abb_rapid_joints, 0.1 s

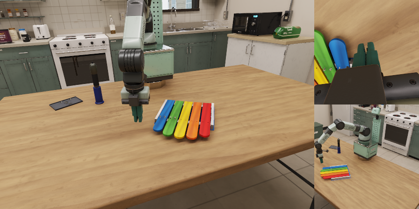R joints 14 64 -8 74 10 48 -1, 539 -213 74, -8 3 -100, -40 -92 0, 6. Camera 1168 -337 431, -86 28 -43, 32 95 -4
MoveAbsJ [14.4,63.6,-7.7,74.3,9.8,48.0,-1.4], vmax, fine, tool0;
g_MoveTo 6.1;

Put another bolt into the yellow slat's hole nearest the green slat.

MoveAbsJ [10.2,66.3,-7.9,69.0,11.1,55.2,5.6], vmax, fine, tool0;
g_MoveTo 0.1;
